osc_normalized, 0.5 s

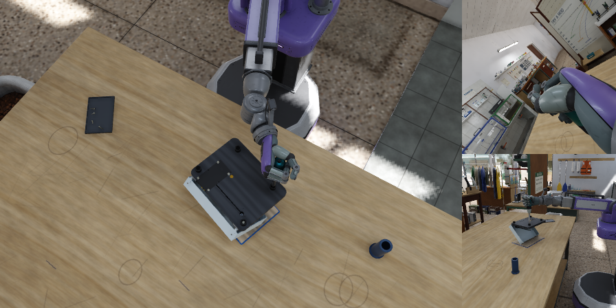R 655 428 365, 3 100 -1, 100 -3 8, 0, tips 35 65 102, 18 32 74, 6 29 74, -8 26 68, -20 27 69. Base. Camera 1023 477 1300, -33 -22 -92, -53 85 -2

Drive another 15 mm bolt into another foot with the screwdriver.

[-0.007, -0.006, -0.008, 0.005, -0.001, 0.000, 1.00, 0.000, 0.000, 0.000, 0.000, 0.000, 0.000, 0.000, 0.000, 0.000, 0.000, 0.000, 0.000, 0.000, 0.000, 0.000, 0.000, 0.000, 0.000]
